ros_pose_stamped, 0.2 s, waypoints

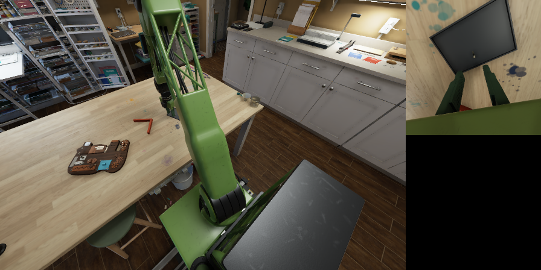R 712 -160 29, 0 -1 -100, -98 -18 0, 40. Base. Camera -2 145 710, 48 -41 -78, -65 -76 0
pose: {position: {x: 0.7119, y: -0.1600, z: 0.0294}, orientation: {x: 0.769, y: -0.639, z: 0.004, w: 0.004}}
gripper: {position: 0.0400}
base: {forward: 0.0000, left: 0.0000, turn_left: 0.000}

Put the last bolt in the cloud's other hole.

pose: {position: {x: 0.7090, y: -0.1838, z: 0.0267}, orientation: {x: 0.791, y: -0.612, z: 0.000, w: 0.001}}
